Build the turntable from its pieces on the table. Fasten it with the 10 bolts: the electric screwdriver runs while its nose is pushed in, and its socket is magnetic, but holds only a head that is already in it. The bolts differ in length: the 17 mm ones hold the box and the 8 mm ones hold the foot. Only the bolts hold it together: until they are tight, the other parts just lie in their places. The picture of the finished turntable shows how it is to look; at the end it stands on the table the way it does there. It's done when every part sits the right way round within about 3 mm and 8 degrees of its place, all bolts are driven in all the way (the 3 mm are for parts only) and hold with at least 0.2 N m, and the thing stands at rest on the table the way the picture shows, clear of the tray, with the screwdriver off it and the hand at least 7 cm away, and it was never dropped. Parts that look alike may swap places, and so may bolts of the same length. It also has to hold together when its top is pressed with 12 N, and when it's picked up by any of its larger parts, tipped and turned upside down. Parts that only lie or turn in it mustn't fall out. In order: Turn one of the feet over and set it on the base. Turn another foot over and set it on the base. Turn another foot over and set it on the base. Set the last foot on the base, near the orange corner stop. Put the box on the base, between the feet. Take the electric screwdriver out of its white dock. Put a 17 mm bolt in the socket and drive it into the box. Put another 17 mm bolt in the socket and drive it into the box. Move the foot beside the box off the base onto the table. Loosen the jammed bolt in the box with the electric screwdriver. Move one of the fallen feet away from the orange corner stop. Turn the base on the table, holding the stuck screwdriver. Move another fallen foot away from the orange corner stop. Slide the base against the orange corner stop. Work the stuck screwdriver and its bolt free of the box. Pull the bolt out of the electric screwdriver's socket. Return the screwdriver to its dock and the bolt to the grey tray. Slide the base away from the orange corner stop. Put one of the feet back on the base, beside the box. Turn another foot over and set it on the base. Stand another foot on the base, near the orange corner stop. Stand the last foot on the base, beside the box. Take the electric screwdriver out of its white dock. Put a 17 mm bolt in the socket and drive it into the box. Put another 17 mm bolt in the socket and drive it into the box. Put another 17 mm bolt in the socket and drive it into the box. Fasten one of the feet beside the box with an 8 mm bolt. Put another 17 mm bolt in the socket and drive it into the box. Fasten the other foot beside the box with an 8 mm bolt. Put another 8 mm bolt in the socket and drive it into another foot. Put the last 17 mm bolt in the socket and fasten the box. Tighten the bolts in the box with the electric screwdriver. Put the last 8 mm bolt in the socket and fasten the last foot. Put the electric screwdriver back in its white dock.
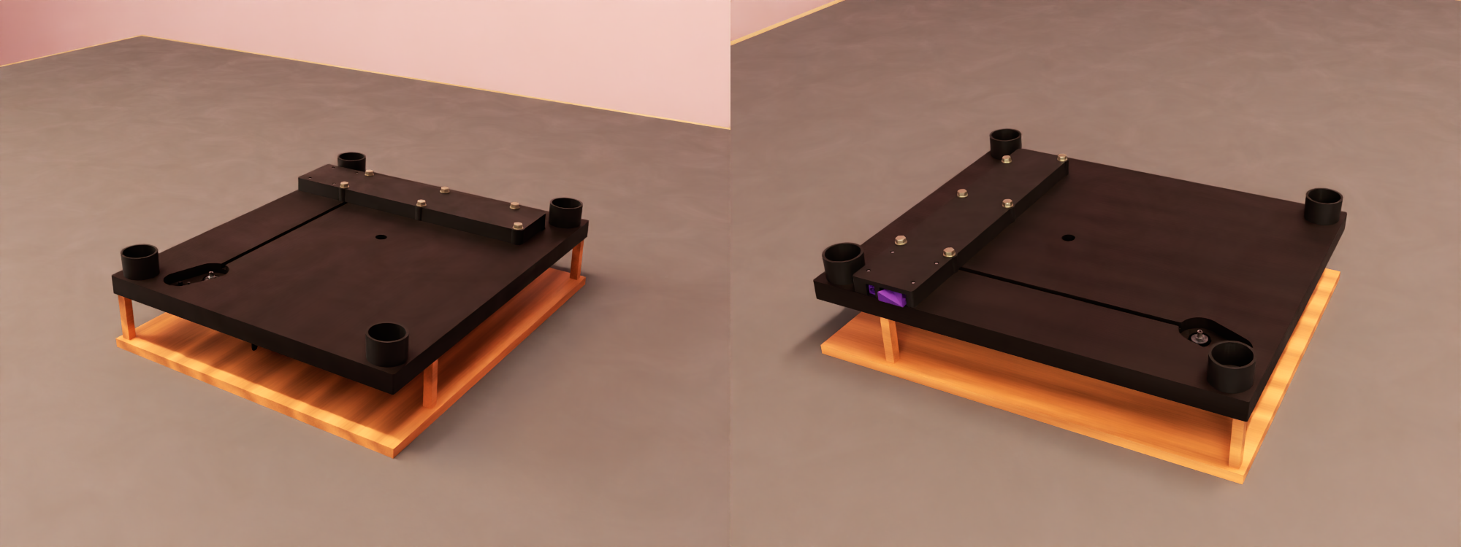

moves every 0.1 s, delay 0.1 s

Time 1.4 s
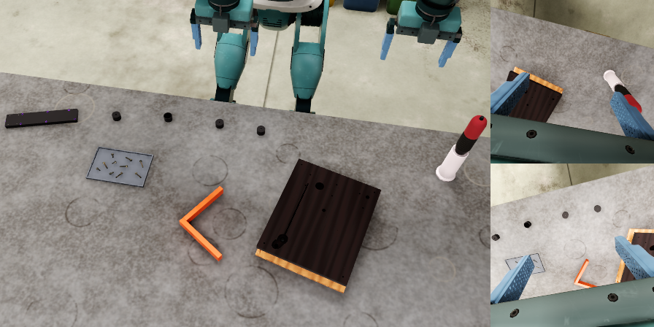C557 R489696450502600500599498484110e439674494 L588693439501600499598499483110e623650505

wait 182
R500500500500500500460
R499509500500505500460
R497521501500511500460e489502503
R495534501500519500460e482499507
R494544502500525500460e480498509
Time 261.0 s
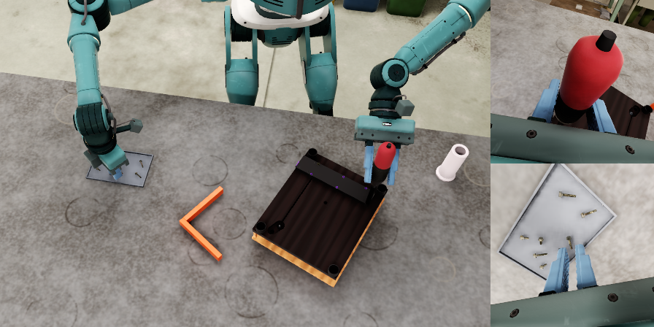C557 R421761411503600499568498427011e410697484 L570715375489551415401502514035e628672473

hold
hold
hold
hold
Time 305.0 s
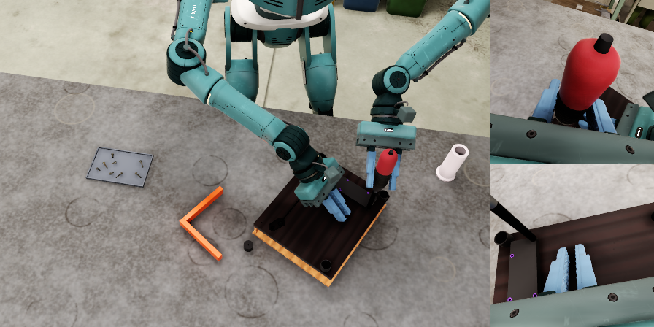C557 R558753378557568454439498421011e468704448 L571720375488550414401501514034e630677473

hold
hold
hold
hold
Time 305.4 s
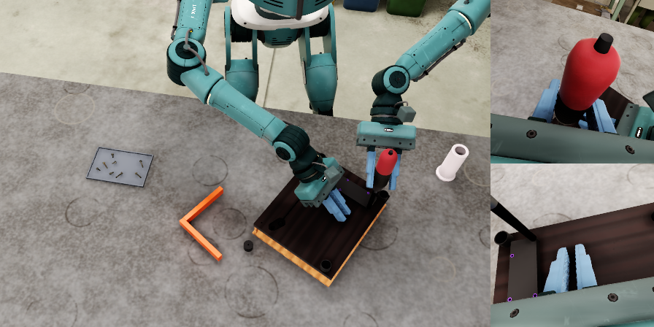C557 R558753378557568454439498421011e468704448 L572720375488550414401501514034e630677473

hold
hold
hold
hold
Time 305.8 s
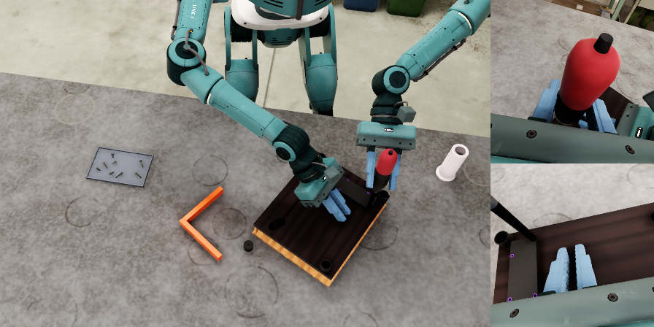C557 R558753378557568454439498421011e468704448 L571720375488550414401501514034e630677473

hold
hold
hold
hold
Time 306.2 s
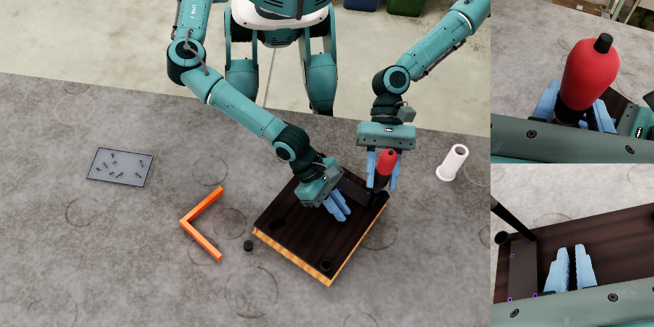C557 R558753378557568454439498421011e468704448 L572720375488550414401501514034e630677473

L497502501
hold
hold
hold
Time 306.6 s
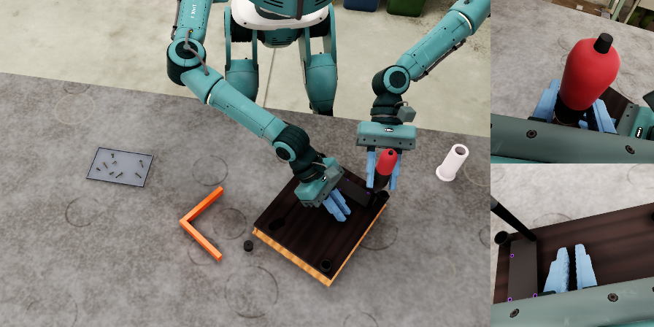C557 R558753378557568454439498421011e468704448 L572720375488550414401501514034e630677473

hold
hold
hold
hold
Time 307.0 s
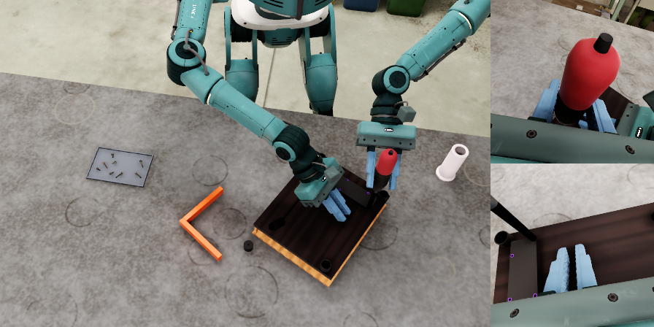C557 R558753378557568454439498421011e468704448 L572720375488550414401501514034e630677473

hold
hold
hold
hold
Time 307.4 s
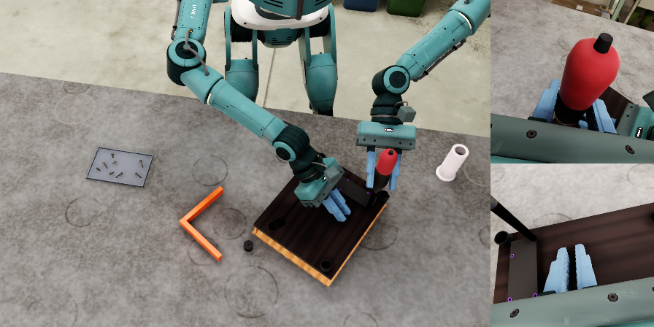C557 R558753378557568454439498421011e468704448 L572720375488550414401501514034e630677473

hold
hold
hold
hold
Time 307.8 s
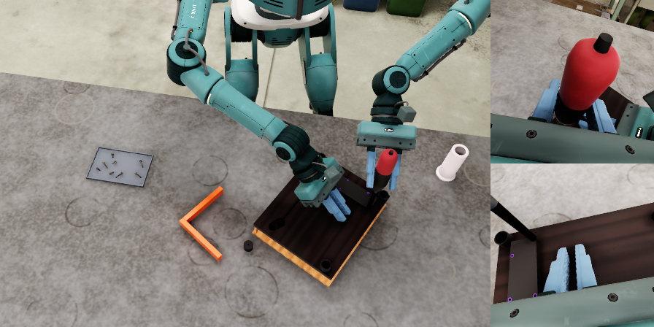C557 R558753378557568454439498421011e468704448 L572720375488550414401501514034e630677473

hold
hold
hold
hold
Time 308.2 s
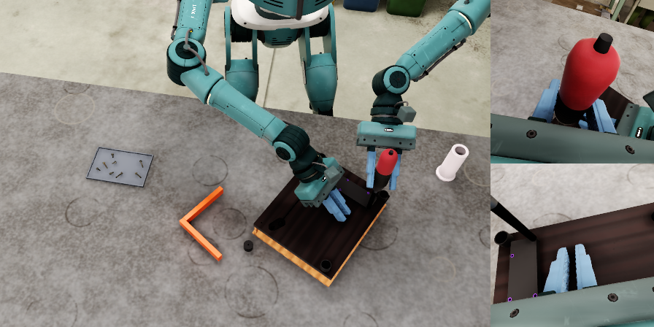C557 R558753378557568454439498421011e468704448 L572720375488550414401501514034e630677473

hold
hold
hold
hold
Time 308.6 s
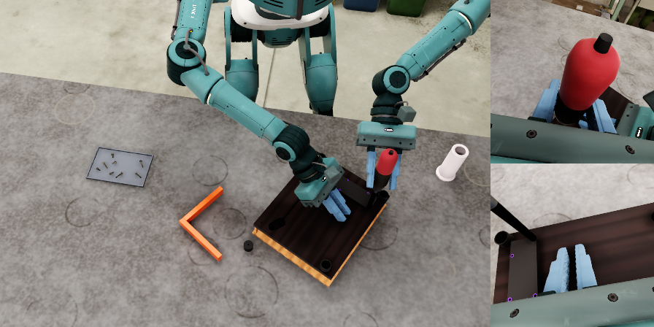C557 R558753378557568454439498421011e468704448 L572720375488550414401501514034e630677473

hold
hold
hold
hold
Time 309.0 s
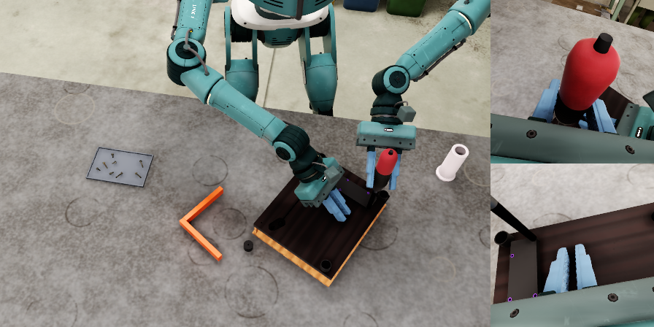C557 R558753378557568454439498421011e468704448 L572720375488550414401501514034e630677473

hold
hold
hold
hold
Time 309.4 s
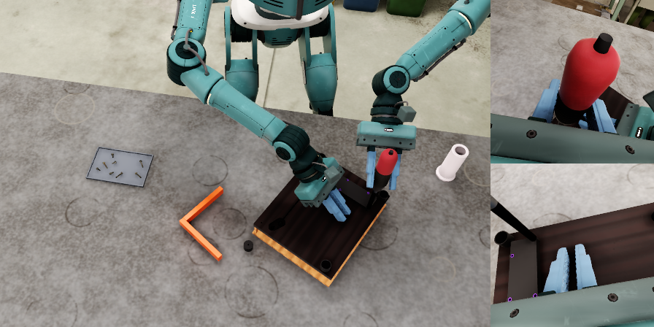C557 R558753378557568454439498421011e468704448 L572720375488550414401501514034e630677473

hold
hold
hold
hold
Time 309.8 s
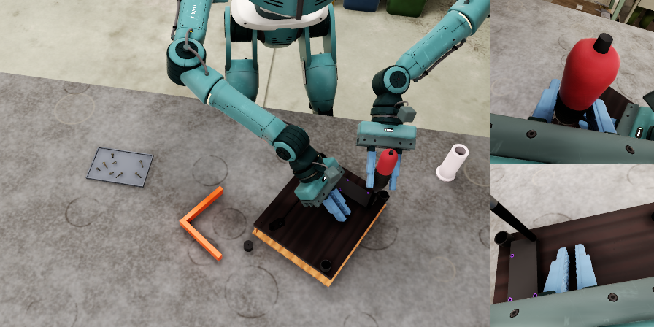C557 R558753378557568454439498421011e468704448 L572720375488550414401501514034e630677473

R498512501
R498513501 L498501502500501502500
R498515501 L499501503499501503500
L499501504498500503500
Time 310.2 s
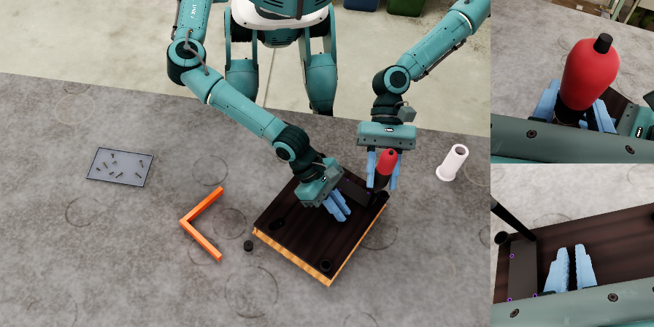C557 R558753378557568454439498421011e468704448 L572720375488550414401500514034e631677473

L500501505498500504500
R497515502
hold
hold
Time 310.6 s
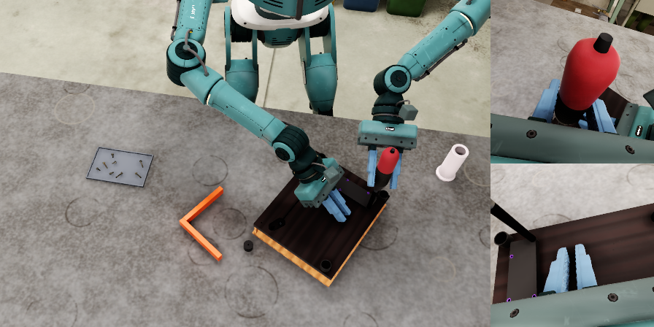C557 R558753378558567454439498421011e468704448 L572720375487548413401499514034e632678473

hold
hold
hold
hold
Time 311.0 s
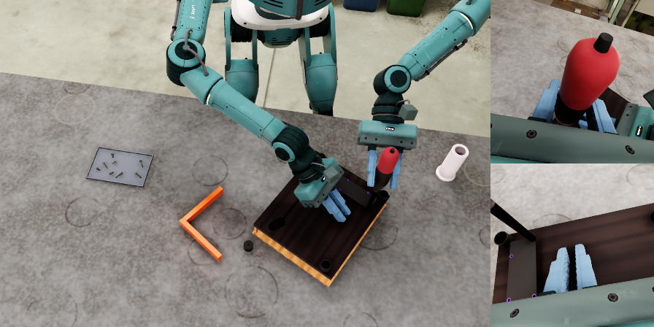C557 R558753378558567454439498421011e468704448 L572720375487548413401499514034e632678473

hold
hold
hold
R498516502 L500501504499500503500
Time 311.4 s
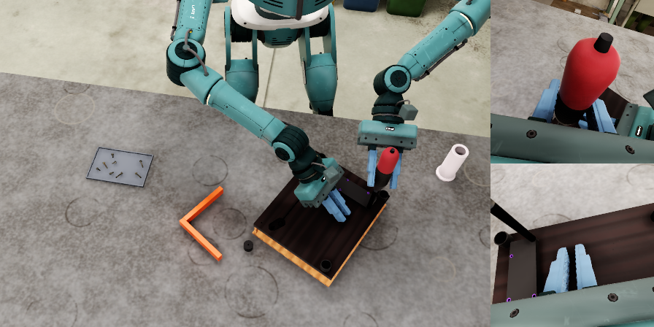C557 R558753378558567454439498421011e468704448 L572720375487548413401499514034e632678474

L501501505498500504500
L502501506497500505500
L502501506
hold
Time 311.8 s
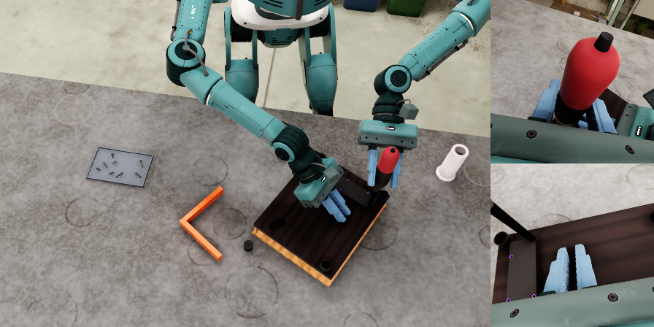C557 R558753378558567454439498421011e468704448 L572720375487546412401498514035e633679474

L501502505499500504500
hold
L501502505
hold
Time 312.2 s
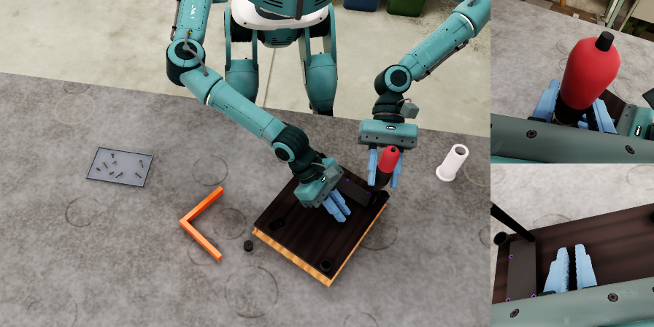C557 R558753378558567454439498421011e468704448 L572719376486545412401498514035e634680474

L501502505500500503500
Le504500503
hold
hold
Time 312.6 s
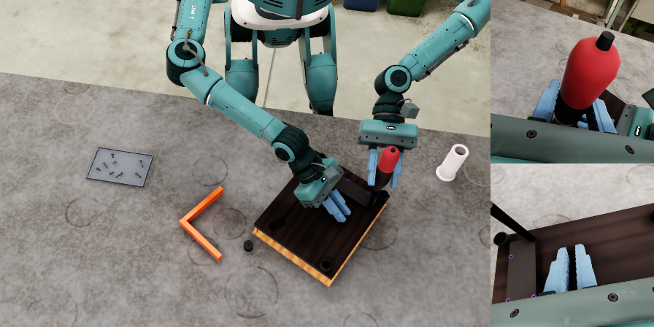C557 R558753378558567454439498421011e468704448 L572719376486544411401497514035e633679474

hold
R498516503
hold
hold
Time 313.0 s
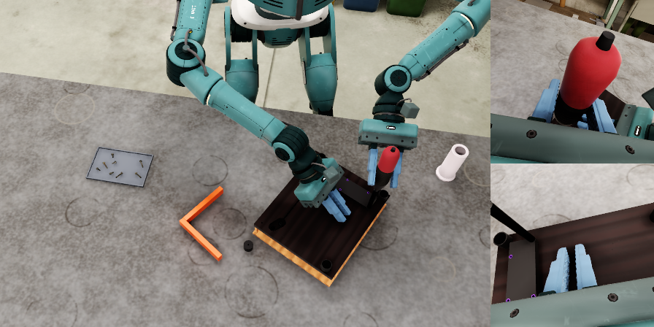C557 R558753378558567454439498421011e468704448 L572719376486544411401497514035e633679474

hold
hold
hold
hold
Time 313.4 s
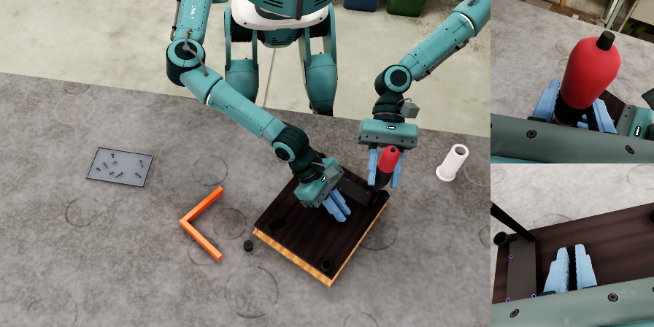C557 R558753378558567454439498421011e468704448 L572719376486544411401497514035e633679474

hold
hold
hold
hold
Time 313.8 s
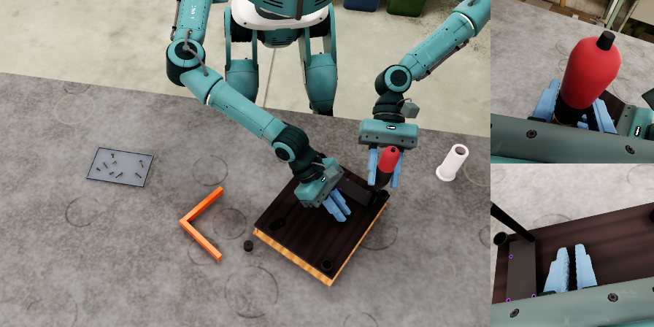C557 R558753378558567454439498421011e468704448 L572719376486544411401497514035e634679474

hold
hold
hold
hold
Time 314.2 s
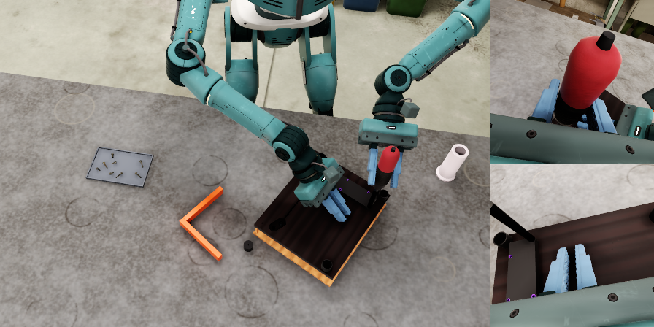C557 R558753378558567454439498421011e468704448 L572719376486544411401497514035e634679474

hold
hold
hold
hold
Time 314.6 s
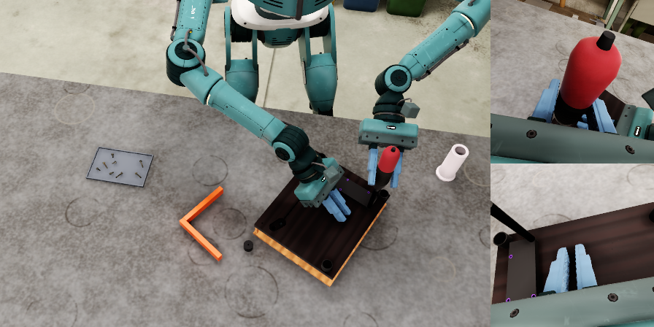C557 R558753378558567454439498421011e468704448 L572719376486544411401497514035e634679474

hold
hold
hold
hold
